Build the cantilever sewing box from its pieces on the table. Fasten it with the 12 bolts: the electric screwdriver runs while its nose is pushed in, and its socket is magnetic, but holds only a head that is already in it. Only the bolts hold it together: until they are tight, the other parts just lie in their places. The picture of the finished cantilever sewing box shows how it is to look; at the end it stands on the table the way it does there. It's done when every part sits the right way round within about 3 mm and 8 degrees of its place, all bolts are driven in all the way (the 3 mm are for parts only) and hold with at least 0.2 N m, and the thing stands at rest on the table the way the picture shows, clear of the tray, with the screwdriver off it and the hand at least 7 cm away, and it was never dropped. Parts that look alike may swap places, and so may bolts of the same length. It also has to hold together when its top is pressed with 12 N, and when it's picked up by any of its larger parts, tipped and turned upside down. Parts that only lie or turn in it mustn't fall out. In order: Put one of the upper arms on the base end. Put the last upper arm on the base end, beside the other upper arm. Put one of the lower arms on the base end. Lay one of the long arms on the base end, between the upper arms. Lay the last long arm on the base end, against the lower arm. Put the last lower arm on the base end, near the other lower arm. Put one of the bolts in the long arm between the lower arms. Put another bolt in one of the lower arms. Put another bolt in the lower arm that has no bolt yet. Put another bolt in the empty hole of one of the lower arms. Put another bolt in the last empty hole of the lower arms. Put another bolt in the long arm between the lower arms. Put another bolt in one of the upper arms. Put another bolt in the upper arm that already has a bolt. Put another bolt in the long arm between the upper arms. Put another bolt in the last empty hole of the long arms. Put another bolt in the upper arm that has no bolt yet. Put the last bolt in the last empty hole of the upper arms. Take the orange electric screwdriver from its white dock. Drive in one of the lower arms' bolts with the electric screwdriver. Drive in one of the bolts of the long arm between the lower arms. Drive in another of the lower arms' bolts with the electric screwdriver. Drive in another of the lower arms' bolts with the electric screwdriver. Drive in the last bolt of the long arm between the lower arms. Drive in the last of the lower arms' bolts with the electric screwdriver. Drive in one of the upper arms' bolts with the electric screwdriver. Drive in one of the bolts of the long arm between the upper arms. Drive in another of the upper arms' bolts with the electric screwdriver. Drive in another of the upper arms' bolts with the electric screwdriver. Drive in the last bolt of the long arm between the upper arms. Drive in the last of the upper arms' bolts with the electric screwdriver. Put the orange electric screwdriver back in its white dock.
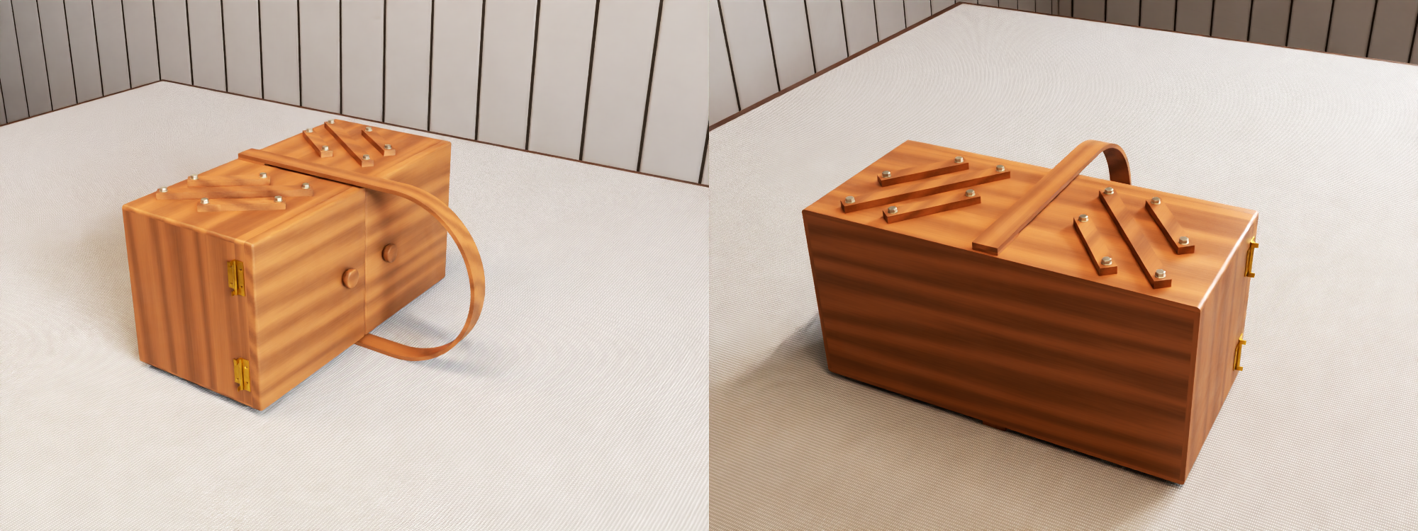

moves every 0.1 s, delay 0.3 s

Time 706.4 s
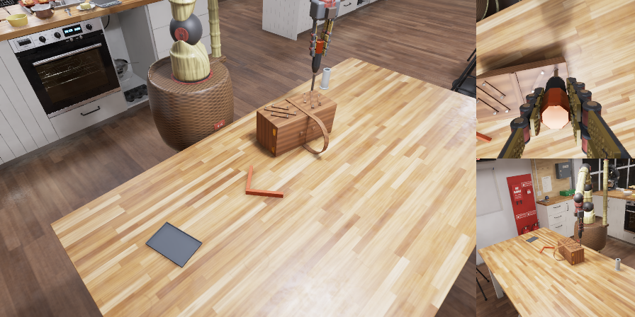C542 R574620541499600499592501538032e482505557

hold
hold
hold
hold
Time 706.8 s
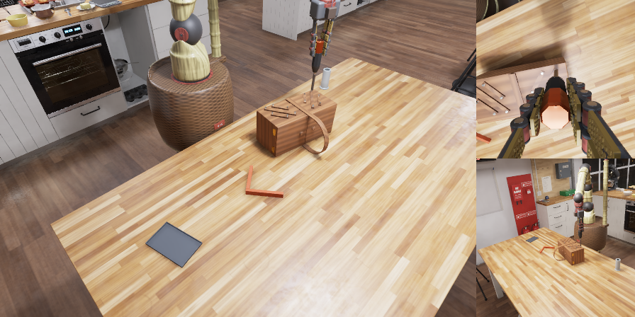C542 R574620541499600499592501538032e482505557

hold
hold
hold
hold
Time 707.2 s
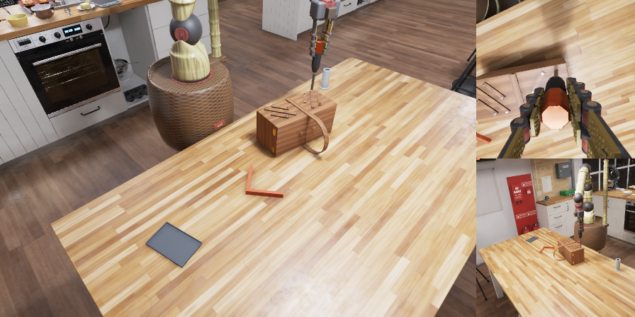C542 R574620541499600500592501538032e482505557

hold
hold
hold
hold
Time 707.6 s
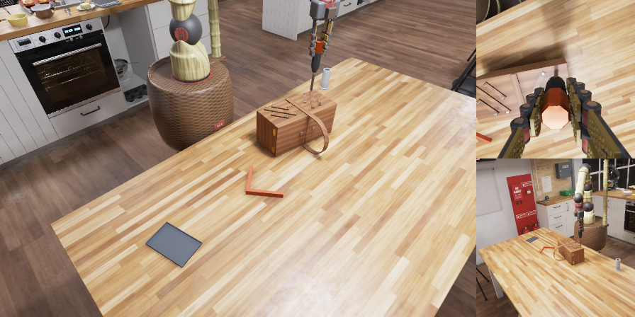C542 R574620541499600500592501538032e482505557

hold
hold
hold
hold
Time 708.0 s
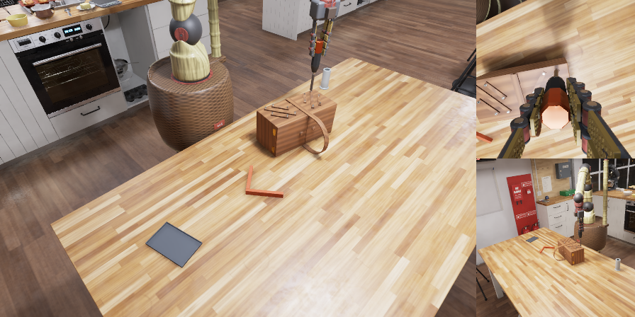C542 R573620541498600500592502538032e482505557

hold
hold
hold
hold
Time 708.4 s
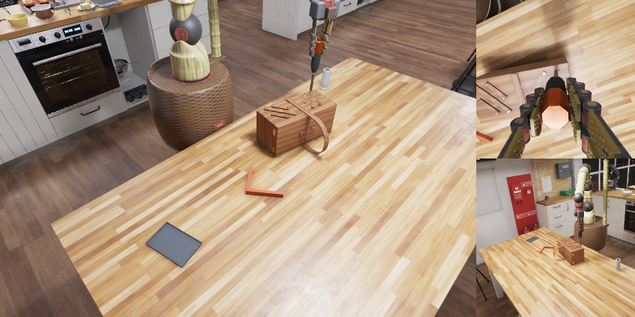C542 R573620541498600500592502538032e482505557

hold
hold
hold
hold
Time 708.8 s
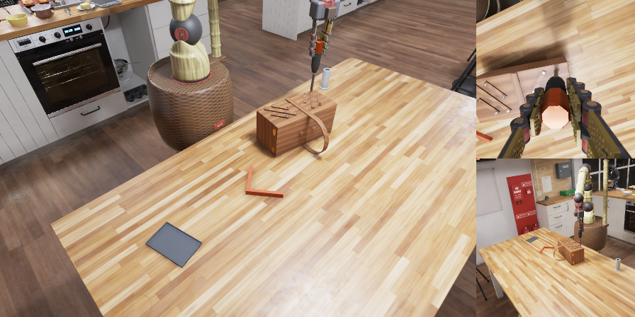C542 R573620541498600499592502538032e482505557

hold
hold
hold
hold
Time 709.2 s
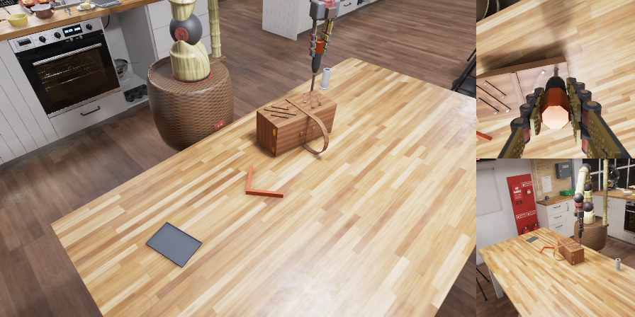C542 R573620541499600499592502538032e482505557

hold
hold
hold
hold
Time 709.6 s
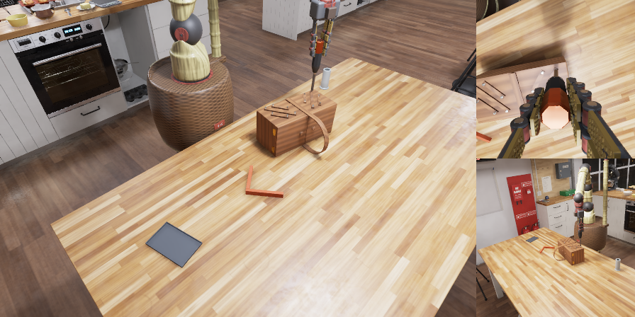C542 R573620541499600499592501538032e482505557

hold
hold
hold
hold
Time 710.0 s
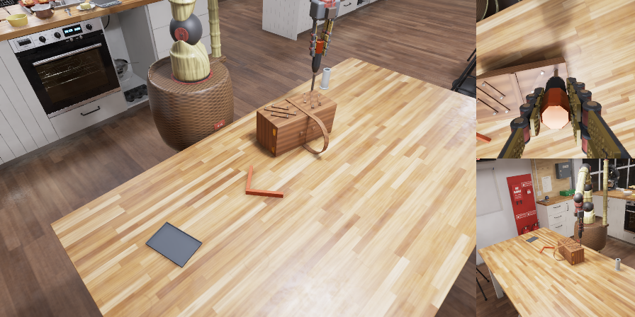C542 R574620541499600499592501538032e482505557

hold
hold
hold
hold
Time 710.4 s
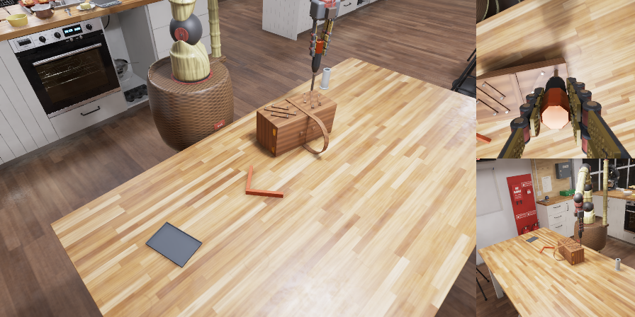C542 R574620541499600500592501538032e482505557

hold
hold
hold
hold
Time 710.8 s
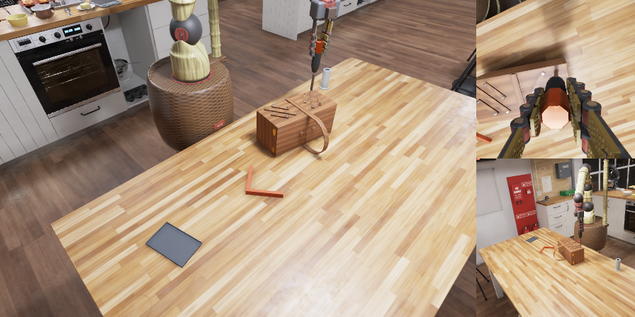C542 R574620541499600500592501538032e482505557

hold
hold
hold
hold
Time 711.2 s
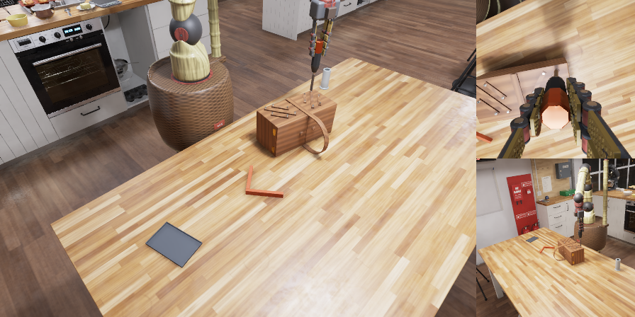C542 R573620541499600500592501538032e482505557

hold
hold
hold
hold
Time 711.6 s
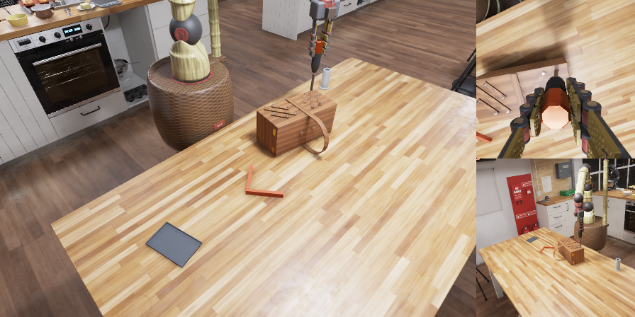C542 R573620541499600500592501538032e482505557

hold
hold
hold
hold
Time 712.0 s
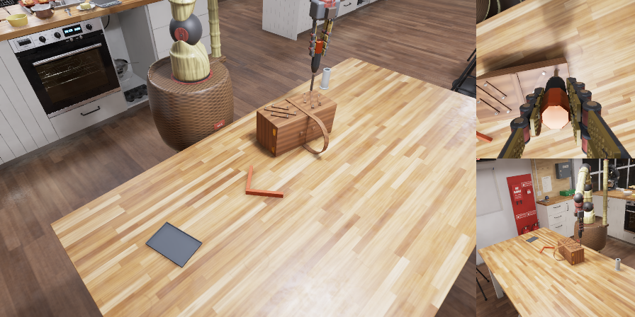C542 R573620541498600500592502538032e482505557

hold
hold
hold
hold
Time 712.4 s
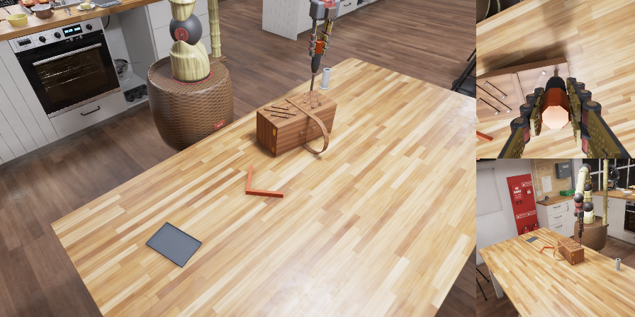C542 R573620541498600500592502538032e482505557

hold
hold
hold
hold
